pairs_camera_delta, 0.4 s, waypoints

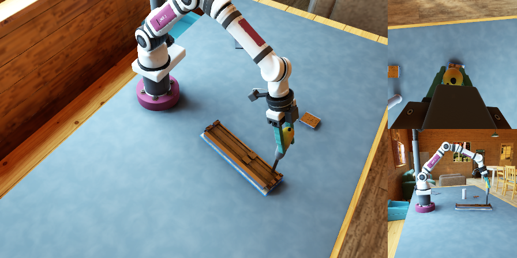R 263 44 910, 27 77 58, -70 57 -44, 34. Camera 946, 0 -61 -80

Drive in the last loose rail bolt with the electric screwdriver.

position x=+0 y=+3 z=+4 rotation rx=+0.1 ry=+0.2 rz=-0.1 grip=-9
